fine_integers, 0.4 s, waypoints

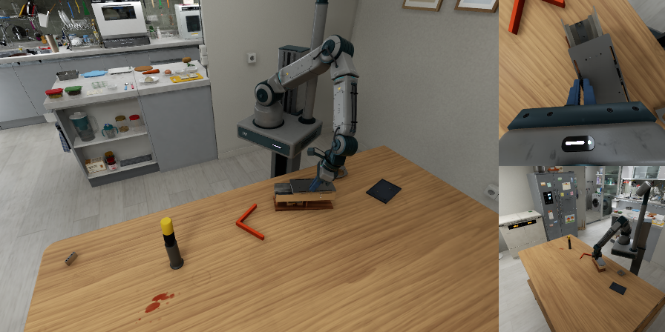R 297 396 124, 15 -33 -93, -90 -45 1, 6. Base. Camera 1062 707 811, -62 -52 -59, -63 77 -2
29659,39566,12418,24685,-15255,4516,606,0,0,0

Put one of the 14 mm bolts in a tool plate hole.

29700,39507,12293,24698,-15256,4508,0,9,2,-1
